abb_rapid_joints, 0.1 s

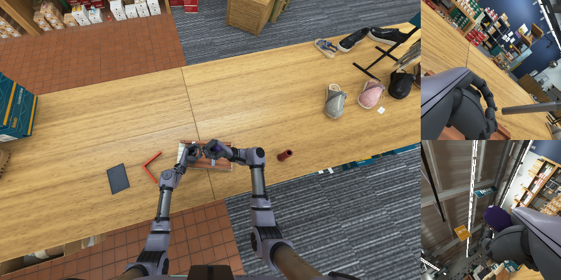R joints 2 -5 90 111 -86 -17, 372 35 1063, -52 83 19, 79 39 48, 0, tips 35 64 102, 21 39 66, 5 38 66, -11 34 62, -26 31 59. L joints -10 -6 90 81 -32 -4, 462 43 868, 33 -93 -16, -93 -35 9, 0, tips 15 -40 107, 21 -51 109, 5 -44 65, -12 -42 58, -28 -39 53. Torso joints 558. Base. Head 0 69. Camera 216 0 1645, 36 0 -93, 0 -100 0
T_ROB_R: MoveAbsJ [2.3,-5.2,89.8,110.5,-86.1,-17.0], vmax, fine, tool0;
T_ROB_R: g_MoveTo 0.0;
T_ROB_R: Set_thumb [34.9,64.1,102.5];
T_ROB_R: Set_index [21.3,39.0,66.2];
T_ROB_R: Set_middle [5.0,38.0,66.3];
T_ROB_R: Set_ring [-10.8,33.5,61.9];
T_ROB_R: Set_little [-25.7,31.2,58.9];
T_ROB_L: MoveAbsJ [-10.0,-5.7,90.0,80.8,-32.2,-3.9], vmax, fine, tool0;
T_ROB_L: g_MoveTo 0.0;
T_ROB_L: Set_thumb [15.5,-40.1,107.4];
T_ROB_L: Set_index [21.2,-51.0,108.9];
T_ROB_L: Set_middle [5.0,-43.8,65.4];
T_ROB_L: Set_ring [-11.6,-41.9,58.2];
T_ROB_L: Set_little [-27.5,-39.2,52.6];
Set_torso [557.9];
Set_base [0.0,0.0,0.0];
Set_head [0.0,68.7];

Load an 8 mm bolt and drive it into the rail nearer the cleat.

T_ROB_R: MoveAbsJ [2.4,-5.3,90.0,110.3,-86.1,-17.0], vmax, fine, tool0;
T_ROB_R: Set_thumb [34.5,65.3,101.6];
T_ROB_R: Set_index [19.3,46.0,59.2];
T_ROB_R: Set_middle [8.0,47.0,57.3];
T_ROB_R: Set_ring [-8.8,41.6,53.1];
T_ROB_R: Set_little [-25.8,40.4,46.7];
T_ROB_L: MoveAbsJ [-9.8,-6.1,89.7,80.4,-32.3,-3.9], vmax, fine, tool0;
T_ROB_L: Set_thumb [16.4,-42.7,106.3];
T_ROB_L: Set_index [21.3,-48.8,106.9];
T_ROB_L: Set_middle [5.0,-43.8,65.7];
T_ROB_L: Set_ring [-11.4,-41.1,58.9];
T_ROB_L: Set_little [-27.3,-39.3,52.5];
